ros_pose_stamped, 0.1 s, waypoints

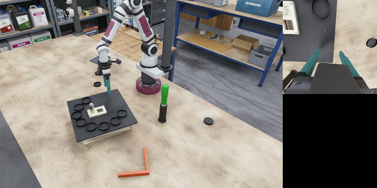R 298 -37 120, 0 2 -100, -37 -93 -2, 66. Camera 798 796 810, -54 -58 -61, -74 67 1
pose: {position: {x: 0.2983, y: -0.0368, z: 0.1199}, orientation: {x: -0.983, y: 0.186, z: 0.001, w: 0.009}}
gripper: {position: 0.0656}

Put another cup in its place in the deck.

pose: {position: {x: 0.2836, y: -0.0868, z: 0.1129}, orientation: {x: -0.984, y: 0.177, z: 0.002, w: -0.001}}
